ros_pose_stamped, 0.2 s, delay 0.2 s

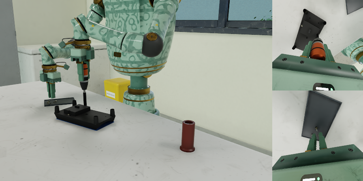R 453 -135 43, 0 -1 -100, -15 99 -1, 10. L 417 121 170, -1 -1 -100, -87 -50 1, 36. Base. Camera 968 1070 395, -64 -72 -25, -75 66 0
right_pose: {position: {x: 0.4532, y: -0.1347, z: 0.0426}, orientation: {x: 0.075, y: -0.997, z: 0.004, w: 0.001}}
right_gripper: {position: 0.0104}
left_pose: {position: {x: 0.4170, y: 0.1212, z: 0.1697}, orientation: {x: 0.865, y: -0.502, z: -0.001, w: 0.004}}
left_gripper: {position: 0.0363}
base: {forward: 0.0000, left: 0.0000, turn_left: 0.000}

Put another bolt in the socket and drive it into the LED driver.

right_pose: {position: {x: 0.4530, y: -0.1347, z: 0.0427}, orientation: {x: 0.075, y: -0.997, z: 0.004, w: 0.001}}
left_pose: {position: {x: 0.4162, y: 0.1204, z: 0.1676}, orientation: {x: 0.865, y: -0.502, z: -0.003, w: 0.003}}
left_gripper: {position: 0.0267}
